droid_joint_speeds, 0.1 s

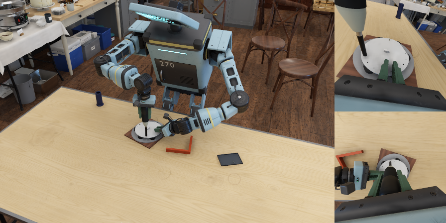R joints 106 16 -85 93 -97 94 -119, 487 -29 169, 0 0 -100, 26 -97 0, 38. L joints 82 36 -91 92 -53 42 -84, 420 12 40, -22 -84 -50, -97 26 -1, 12. Torso joints 429. Base. Camera 1605 540 1090, -76 -30 -58, -37 93 0

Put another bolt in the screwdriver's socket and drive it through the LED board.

[0.00, 0.00, 0.00, 0.00, 0.00, 0.00, 0.00, 0.82, 0.00, 0.00, 0.00, 0.00, 0.00, 0.00, 0.00, 0.89, 0.000, 0.000, 0.000, 0.00]
